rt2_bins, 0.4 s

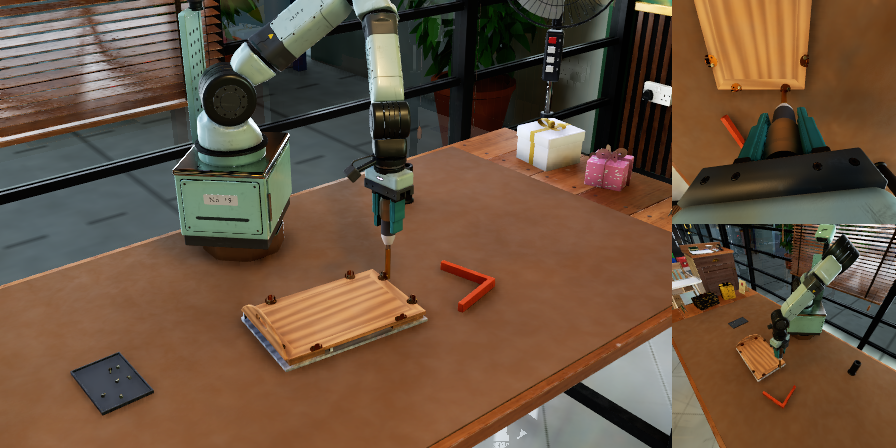R 363 -164 155, 0 0 -100, -76 65 0, 37. Camera 485 -1601 875, -14 88 -45, 99 15 -2

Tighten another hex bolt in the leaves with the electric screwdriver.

0 127 127 128 128 128 128 255
